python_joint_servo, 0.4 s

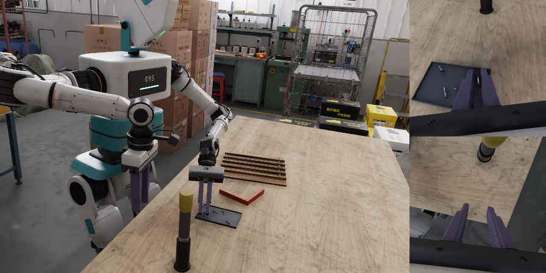R joints 119 64 -123 110 -80 80 22, 420 -331 177, 0 0 -100, 34 -94 0, 38. L joints 43 35 -80 108 31 -37 23, 449 -43 20, 41 -65 -64, -85 -53 0, 13. Torso joints 354. Base. Camera 982 -924 678, -50 80 -35, 83 55 7
right.servo_j([2.080, 1.119, -2.139, 1.923, -1.402, 1.405, 0.379])
right.gripper.move(0.038)
left.servo_j([0.751, 0.605, -1.388, 1.879, 0.547, -0.644, 0.396])
left.gripper.move(0.013)
torso.move(0.354)
base.move(0.000, 0.000, 0.000)

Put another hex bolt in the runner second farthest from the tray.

left.servo_j([0.752, 0.606, -1.390, 1.874, 0.550, -0.640, 0.393])
left.gripper.move(0.000)
